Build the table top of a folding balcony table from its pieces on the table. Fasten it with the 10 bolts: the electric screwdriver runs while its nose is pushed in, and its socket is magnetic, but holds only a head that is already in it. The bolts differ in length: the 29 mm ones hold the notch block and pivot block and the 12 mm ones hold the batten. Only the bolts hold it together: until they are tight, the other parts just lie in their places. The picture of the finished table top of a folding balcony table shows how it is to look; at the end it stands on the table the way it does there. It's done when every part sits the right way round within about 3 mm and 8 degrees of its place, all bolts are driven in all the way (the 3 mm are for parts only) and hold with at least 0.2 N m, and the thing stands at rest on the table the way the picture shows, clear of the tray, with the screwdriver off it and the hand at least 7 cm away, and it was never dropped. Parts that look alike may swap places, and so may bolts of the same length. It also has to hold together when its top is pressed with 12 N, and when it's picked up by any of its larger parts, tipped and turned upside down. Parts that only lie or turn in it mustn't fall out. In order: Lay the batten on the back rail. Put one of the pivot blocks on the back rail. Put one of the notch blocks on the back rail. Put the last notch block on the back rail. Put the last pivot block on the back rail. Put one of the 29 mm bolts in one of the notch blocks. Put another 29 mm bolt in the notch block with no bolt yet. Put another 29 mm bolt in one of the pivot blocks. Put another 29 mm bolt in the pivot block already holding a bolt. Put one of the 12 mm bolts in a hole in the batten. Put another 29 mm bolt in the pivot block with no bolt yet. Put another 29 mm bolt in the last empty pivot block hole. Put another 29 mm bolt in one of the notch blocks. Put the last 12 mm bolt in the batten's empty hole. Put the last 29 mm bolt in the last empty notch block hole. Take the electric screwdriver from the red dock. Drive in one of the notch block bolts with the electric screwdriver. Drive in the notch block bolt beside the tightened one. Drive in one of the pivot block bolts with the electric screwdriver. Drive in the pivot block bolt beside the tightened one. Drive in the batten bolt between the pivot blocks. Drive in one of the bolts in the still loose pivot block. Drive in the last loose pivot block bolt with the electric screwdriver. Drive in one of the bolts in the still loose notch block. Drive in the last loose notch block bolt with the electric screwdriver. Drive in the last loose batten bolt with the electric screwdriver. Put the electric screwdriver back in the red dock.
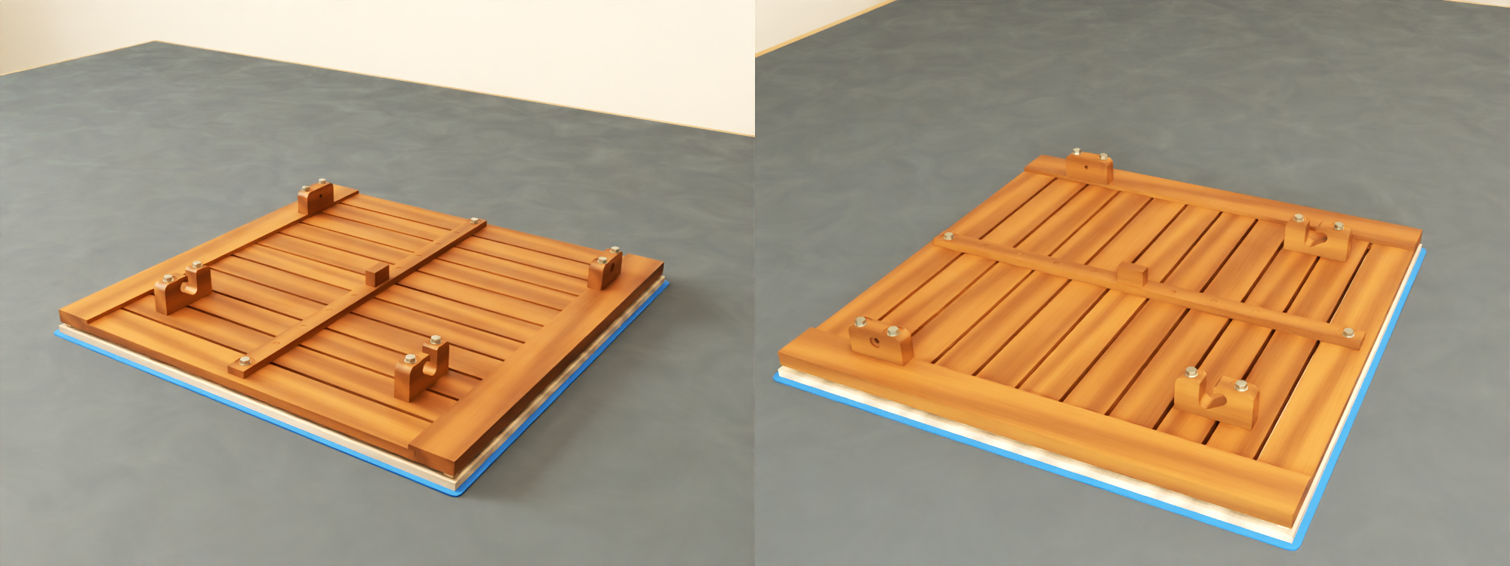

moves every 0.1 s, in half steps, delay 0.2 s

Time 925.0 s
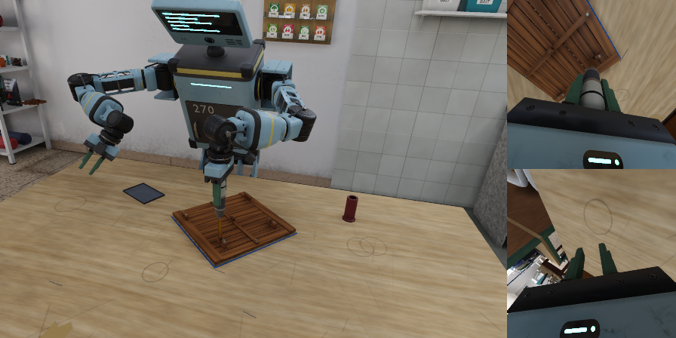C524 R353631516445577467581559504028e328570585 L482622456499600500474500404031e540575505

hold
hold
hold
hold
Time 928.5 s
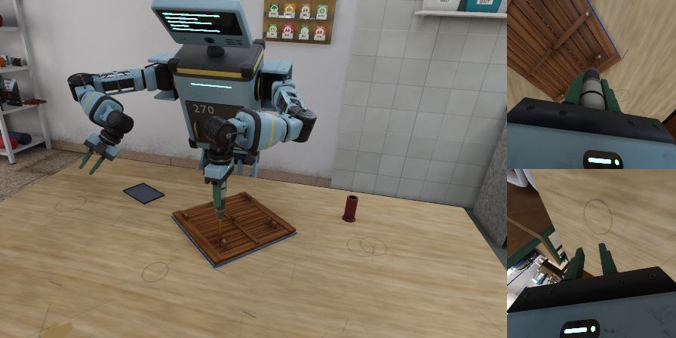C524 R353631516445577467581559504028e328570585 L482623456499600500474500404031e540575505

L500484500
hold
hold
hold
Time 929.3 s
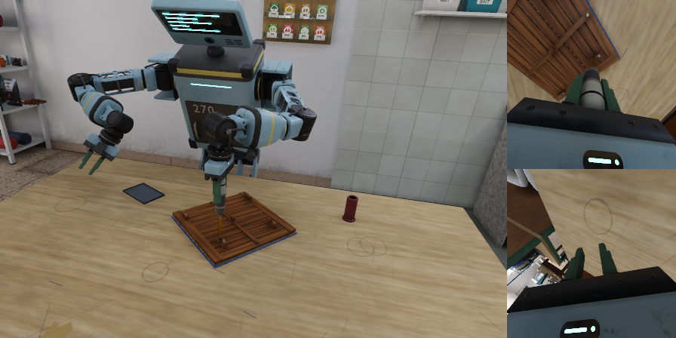C524 R353631516445577467581559504028e328570585 L482620456499600500474500404031e540574505

L517490479
L520500474500502498500
L515500478
L507498488
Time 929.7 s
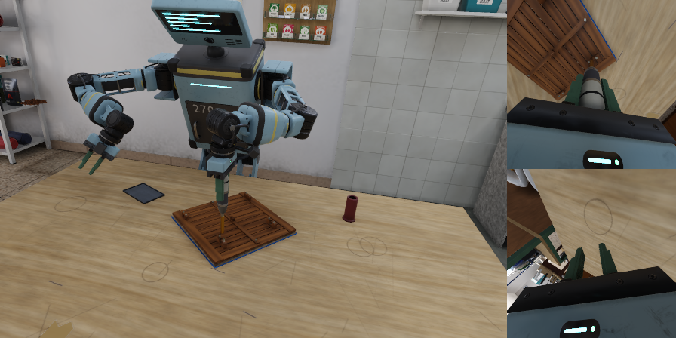C524 R353631516445577467581559504028e328570585 L485617453500600500473500404031e540572505

L503498495498500500500
hold
hold
hold
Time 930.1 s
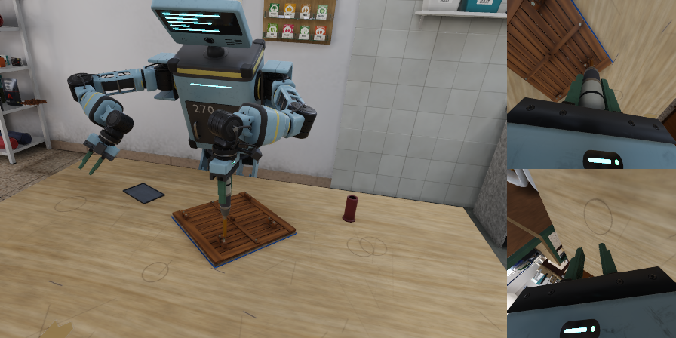C524 R353631516445577467581559504028e328570585 L486617451500600499473499404031e540572505

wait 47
L498502500
L494504500
L496508499
L498508499
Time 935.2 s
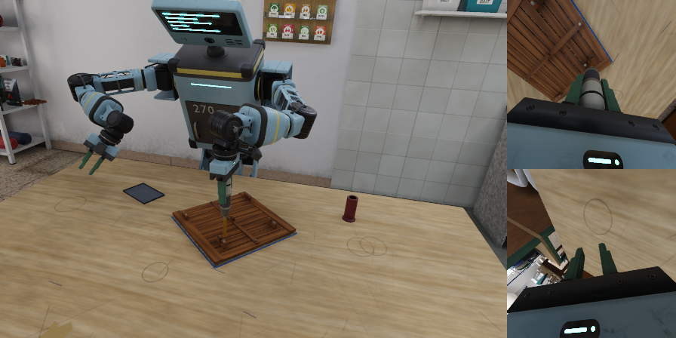C524 R353631516445577467581559504028e328570585 L486618451500600500473499404031e540572505

L500508500
L500506500
L500504500
L500502500
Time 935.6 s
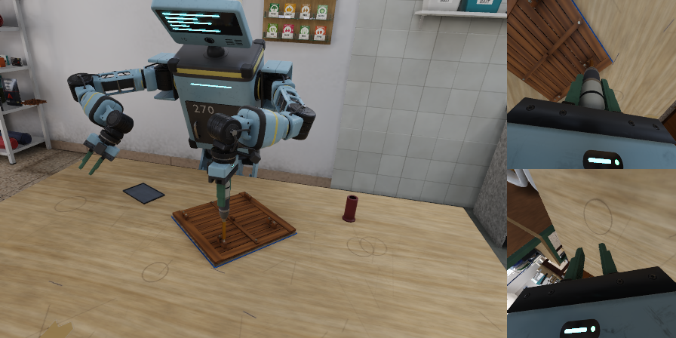C524 R353631516445577467581559504028e328570585 L485620451500600500473499404031e539573505

L500498500
hold
hold
hold
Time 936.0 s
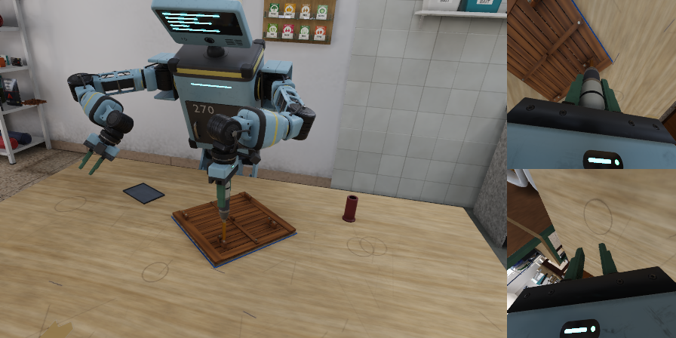C524 R353631516445577467581559504028e328570585 L485620451500600500473499404031e539573505

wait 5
L500500500
L500506500
L500510500
L500514500
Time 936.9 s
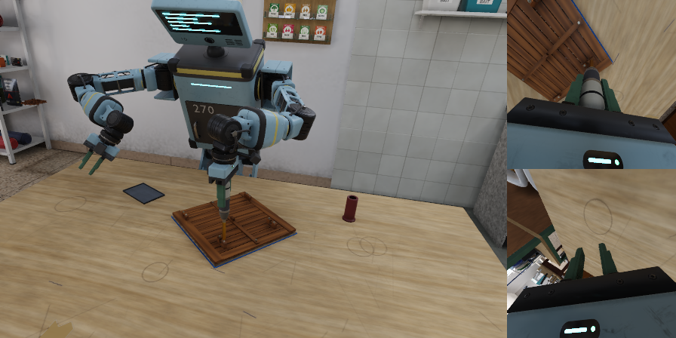C524 R353631516445577467581559504028e328570585 L485620451500600500473499404031e539573505

L500514500
hold
hold
L500510500
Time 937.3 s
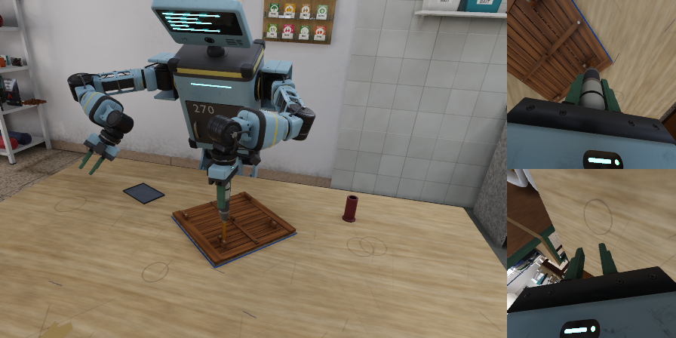C524 R353631516445577467581559504028e328570585 L485621451500600499473499404031e539574505

hold
L500512500
hold
hold
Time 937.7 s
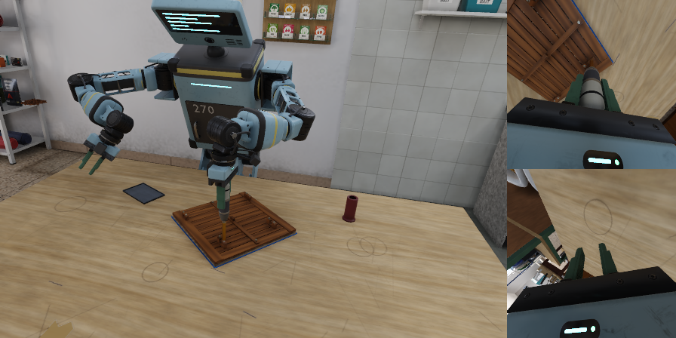C524 R353631516445577467581559504028e328570585 L485622451500600499473500404031e539574505

L502510500
L502512500
hold
hold
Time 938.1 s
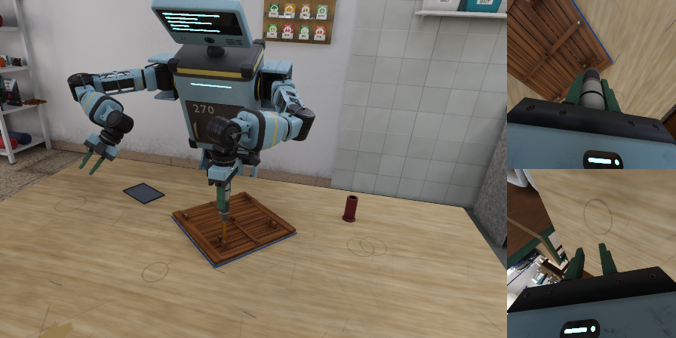C524 R353631516445577467581559504028e328570585 L485622451500600500473500404031e539574505

L500512502
hold
L502512501
hold
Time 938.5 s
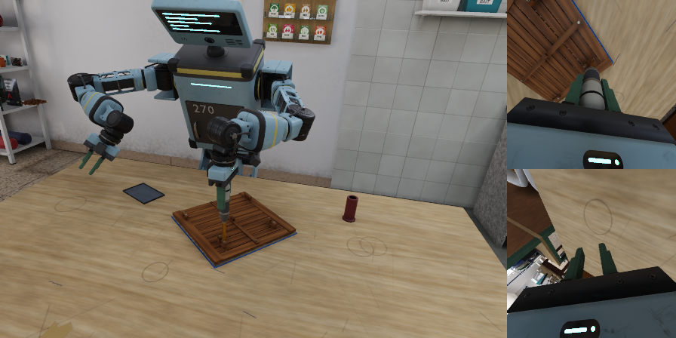C524 R353631516445577467581559504028e328570585 L485622451500600499473499404031e539574505

hold
L500512500
L500514500
hold
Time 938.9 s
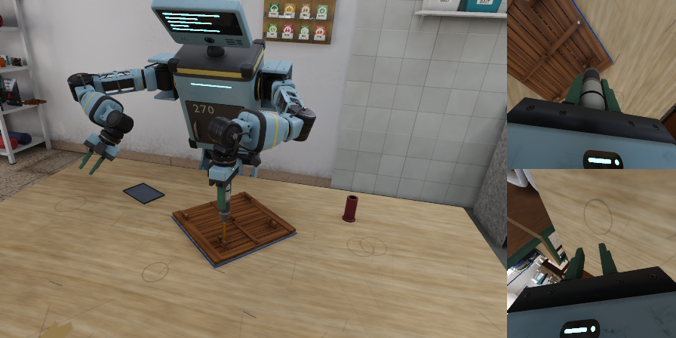C524 R353631516445577467581559504028e328570585 L485622451499600499473499404031e540574505

hold
hold
hold
hold
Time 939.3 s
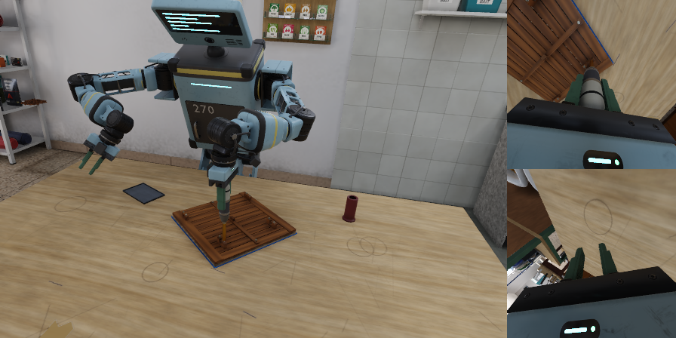C524 R353631516445577467581559504028e328570585 L485622451500600499473499404031e539575505

hold
hold
L502512501
hold
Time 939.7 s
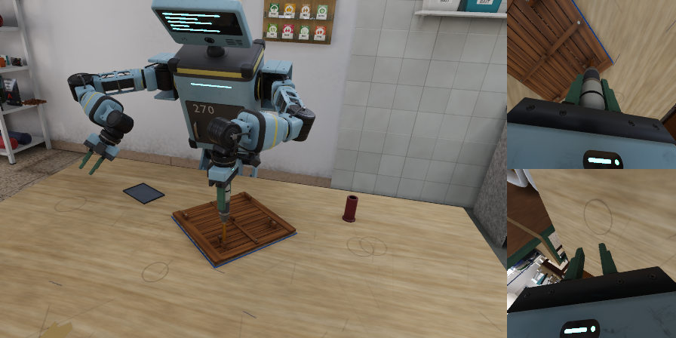C524 R353631516445577467581559504028e328570585 L485623451500600499473499404031e539575505

L500514500
hold
hold
hold
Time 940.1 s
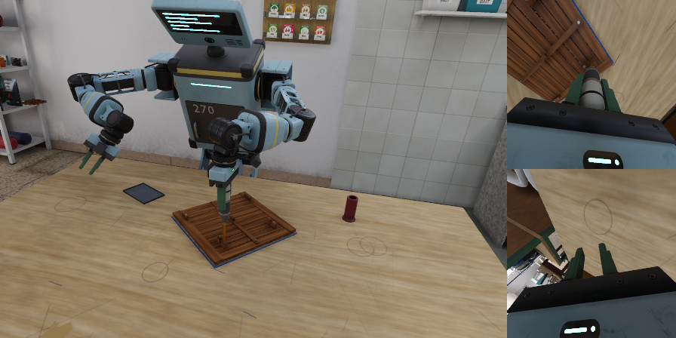C524 R353631516445577467581559504028e328570585 L485623451500600499473499404031e539575505

hold
hold
L502514501
hold
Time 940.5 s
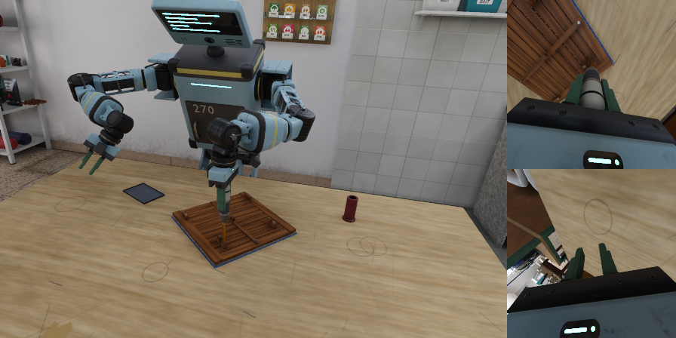C524 R353631516445577467581559504028e328570585 L485623451500600499473499404031e539575505

hold
hold
hold
hold
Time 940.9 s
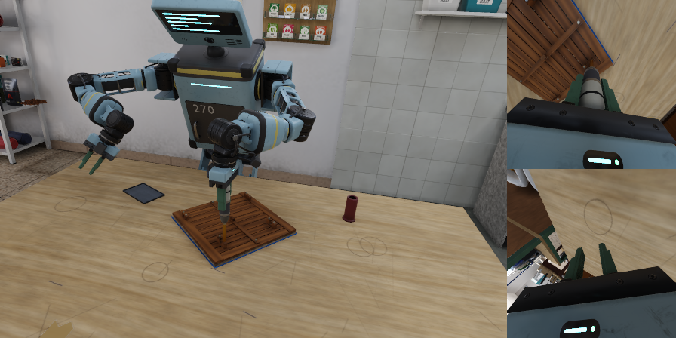C524 R353631516445577467581559504028e328570585 L486623451500600499473499404031e540575505

L500514500
hold
hold
hold
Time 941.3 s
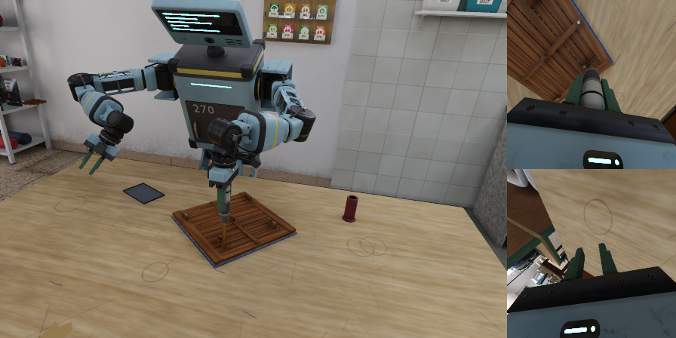C524 R353631516445577467581559504028e328570585 L485623451500600499473499404031e539575505

hold
hold
hold
hold
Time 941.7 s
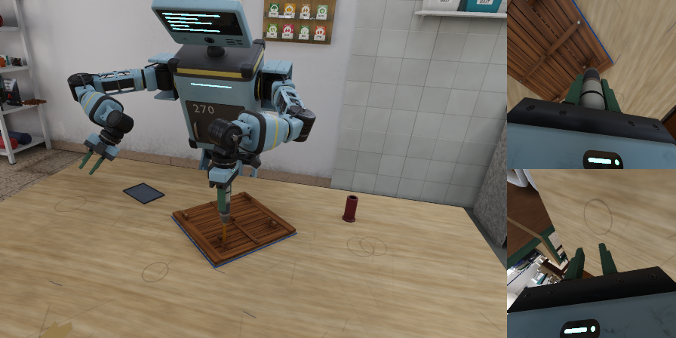C524 R353631516445577467581559504028e328570585 L486623451500600499474499404031e539575505

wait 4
L500508500
L500492500
L500478500
L500482502
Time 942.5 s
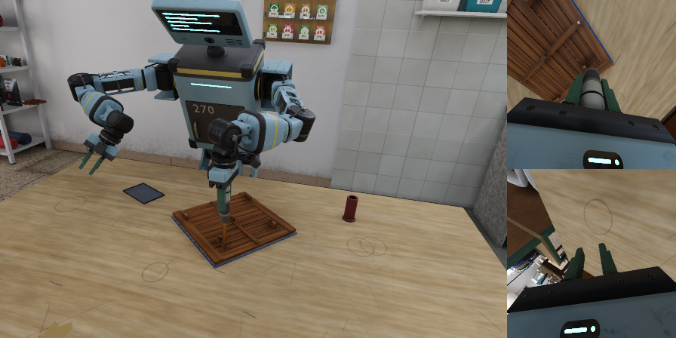C524 R353631516445577467581559504028e328570585 L486623451500600499473499404031e539575505

hold
L500498502
hold
hold
